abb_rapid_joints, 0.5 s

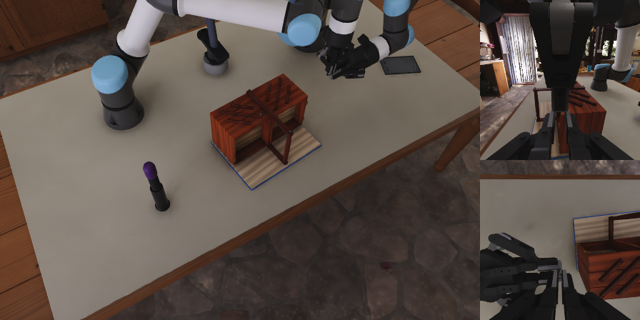R joints 48 30 63 94 90 48, 436 196 265, 0 0 -100, 0 -100 0, 5. L joints -27 2 125 53 27 15, 436 219 229, 0 -99 -13, -100 0 0, 14. Camera 1093 -509 1119, -48 27 -83, 49 87 0
T_ROB_R: MoveAbsJ [47.8,30.4,63.2,94.1,89.7,47.7], vmax, fine, tool0;
T_ROB_R: g_MoveTo 4.5;
T_ROB_L: MoveAbsJ [-26.7,1.7,124.9,53.3,27.3,14.7], vmax, fine, tool0;
T_ROB_L: g_MoveTo 14.0;

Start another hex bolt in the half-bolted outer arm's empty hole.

T_ROB_R: MoveAbsJ [46.3,26.5,69.0,96.1,89.7,46.2], vmax, fine, tool0;
T_ROB_R: g_MoveTo 0.0;
T_ROB_L: MoveAbsJ [-31.7,0.8,124.6,52.9,31.6,16.0], vmax, fine, tool0;
T_ROB_L: g_MoveTo 10.0;
